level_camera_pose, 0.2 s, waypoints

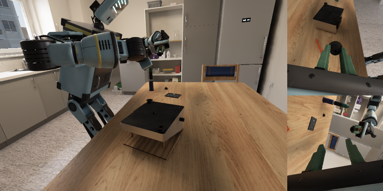R 16 88 761, 25 33 91, -38 -83 41, 48. L 114 69 1074, -23 52 -82, -93 11 34, 22. Base. Camera 419, -2 34 94, 100 7 0
R504522440525533591462417541048 L528517519477552418407511534022 B500500500

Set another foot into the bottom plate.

R507519448526520594468410528048 L527510507475543413405507531017
